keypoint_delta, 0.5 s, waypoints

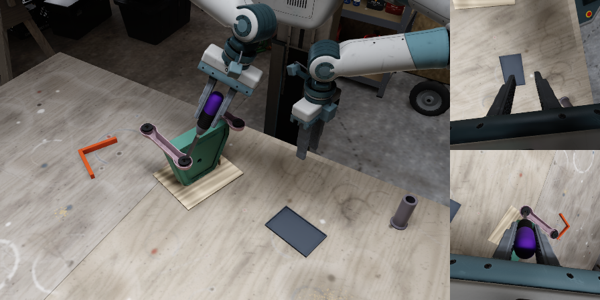R -40 626 753, -38 93 0, -88 -36 32, 33. L 212 728 749, 0 100 0, 70 0 71, 40. Base. Camera 976, 0 70 72, 100 0 0

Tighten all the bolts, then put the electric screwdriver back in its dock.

R521469592549502501561528495 L573500521501499500501499500 B500500500
